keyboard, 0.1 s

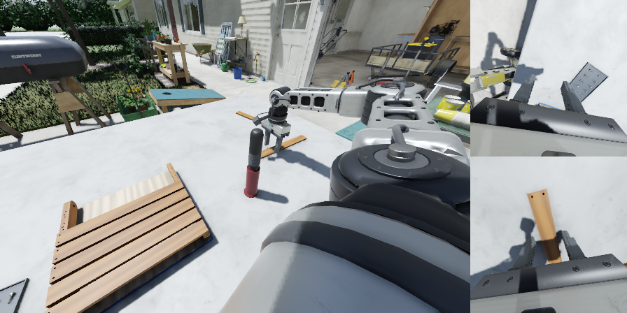R 156 405 550, 0 100 0, -53 0 85, 52. L -431 307 -113, 0 100 0, -71 0 70, 52. Base. Head -48 40. Camera 435, 0 64 77, 100 0 0

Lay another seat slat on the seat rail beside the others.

R> f5
